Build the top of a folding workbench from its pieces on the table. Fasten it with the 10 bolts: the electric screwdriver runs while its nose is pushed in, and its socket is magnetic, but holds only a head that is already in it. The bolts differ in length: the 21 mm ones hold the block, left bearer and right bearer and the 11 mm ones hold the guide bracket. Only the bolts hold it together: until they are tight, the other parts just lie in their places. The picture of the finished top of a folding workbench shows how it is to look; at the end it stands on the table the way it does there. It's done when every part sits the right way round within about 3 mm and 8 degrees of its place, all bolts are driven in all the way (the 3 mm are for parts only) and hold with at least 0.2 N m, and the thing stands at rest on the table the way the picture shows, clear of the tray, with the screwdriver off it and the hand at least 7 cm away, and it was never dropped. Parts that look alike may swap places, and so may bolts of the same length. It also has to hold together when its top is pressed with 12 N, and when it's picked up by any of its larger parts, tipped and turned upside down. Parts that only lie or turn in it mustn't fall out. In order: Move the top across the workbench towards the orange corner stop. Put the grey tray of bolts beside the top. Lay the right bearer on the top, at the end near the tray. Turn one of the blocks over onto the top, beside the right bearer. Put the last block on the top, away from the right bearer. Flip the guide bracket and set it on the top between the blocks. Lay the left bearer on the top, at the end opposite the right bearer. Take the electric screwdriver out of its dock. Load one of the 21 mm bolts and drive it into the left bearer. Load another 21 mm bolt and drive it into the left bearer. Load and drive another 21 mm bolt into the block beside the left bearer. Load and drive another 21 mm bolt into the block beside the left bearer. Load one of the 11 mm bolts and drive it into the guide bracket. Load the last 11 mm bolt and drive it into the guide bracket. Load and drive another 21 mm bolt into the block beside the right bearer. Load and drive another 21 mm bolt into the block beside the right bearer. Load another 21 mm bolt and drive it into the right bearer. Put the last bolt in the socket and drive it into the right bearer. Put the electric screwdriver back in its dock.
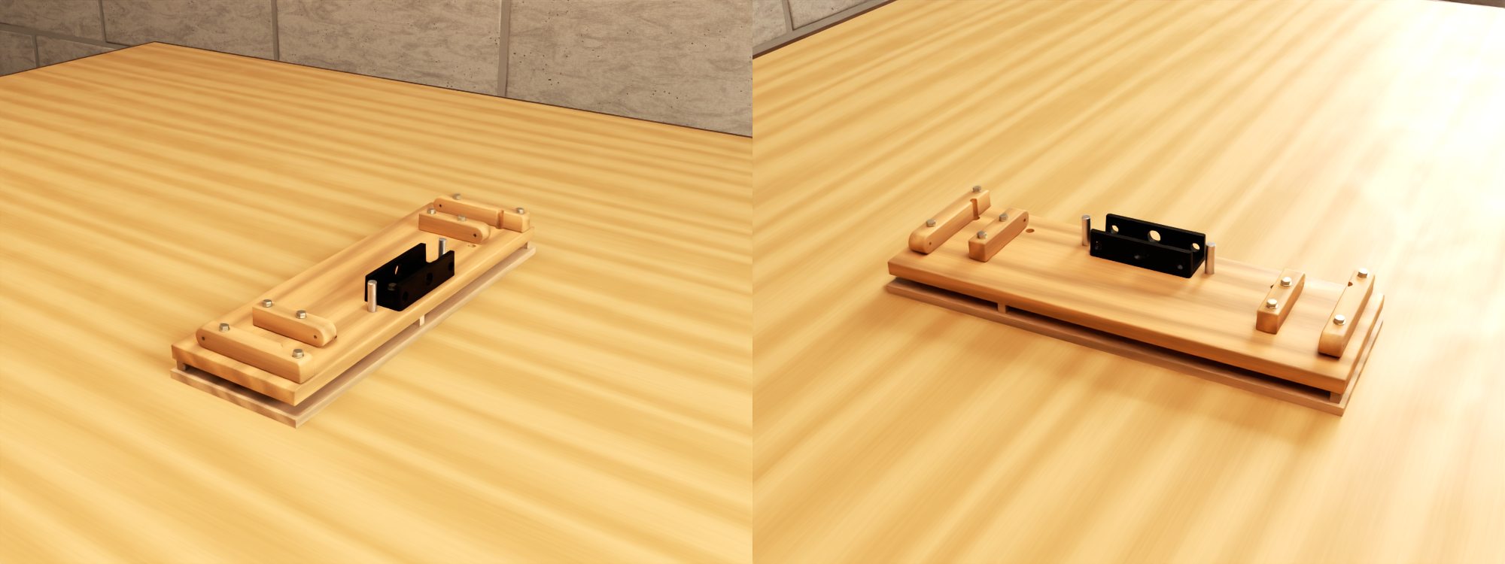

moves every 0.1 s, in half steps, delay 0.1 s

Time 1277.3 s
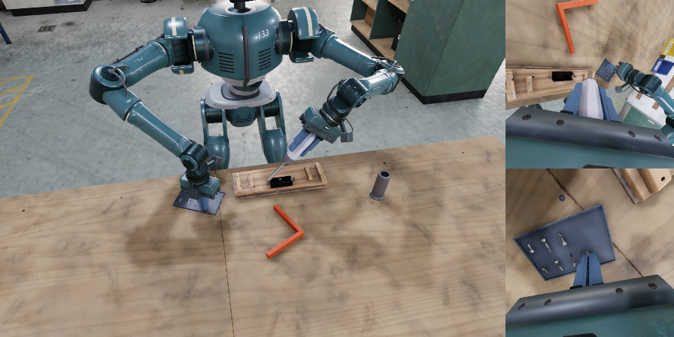C545 R461701410500600499593499464002e404608441 L530650418441580491421440487029e606627482

R502486501501502498500
R512476503502508494500
R524470504503516488500
R543468505507528479500e494492504
R560468506511538470500
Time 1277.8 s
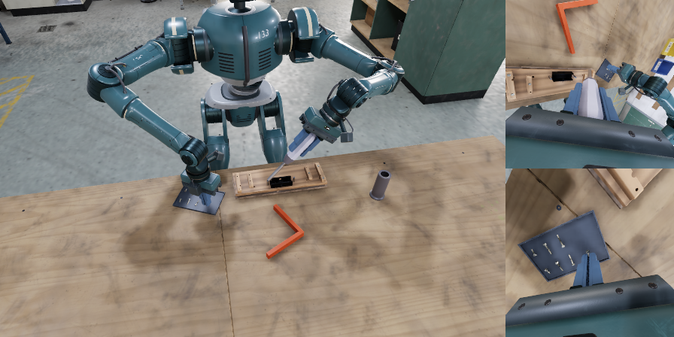C545 R466695411509600501588493453002e402606441 L530650418441580491421440487029e606627482

R573476507517546464500
R579482507521550461500
R584484507525552461500
R584480507528552460500
R584480507532550459500
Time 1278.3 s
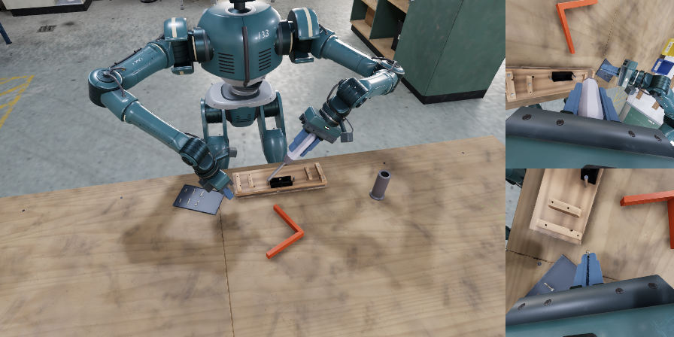C545 R487690413544590508554482418002e401612441 L530650418441580491421440487029e606627482

R578480505534546460500e505534498
R571482506534540466500
R560482506529532471500
R543488505522522479500
R528492501514514487500
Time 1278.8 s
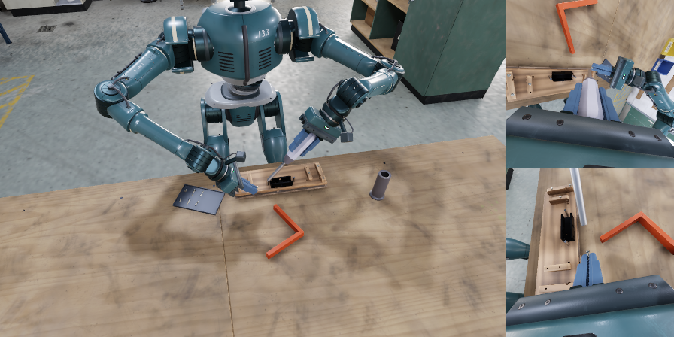C545 R504685414570570512520497402002e403620441 L530650418441580491421440487029e606627482

hold
hold
hold
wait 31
L494504498
L489512495
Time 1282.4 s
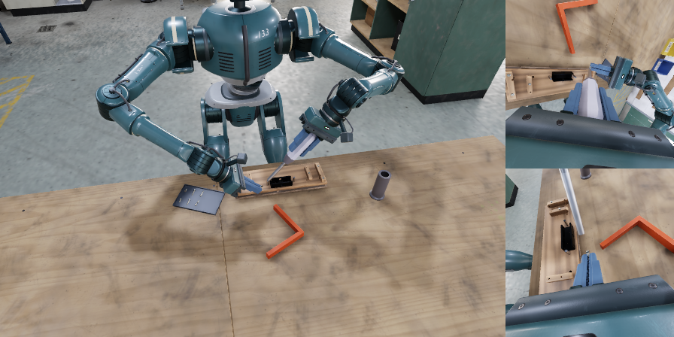C545 R505685414572568512517499401002e403622441 L530650418441580491421440487029e606627482

L483520495
L483522495
L486518496
R500498500 L490510498
L494506500
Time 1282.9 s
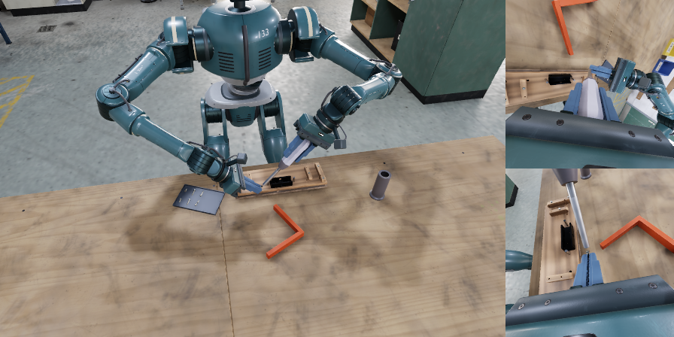C545 R505685414572568512517499401002e403622441 L526655417441580491421440487029e604629480

hold
L498502499
L498502499
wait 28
L497502501
L496504500
L493508501
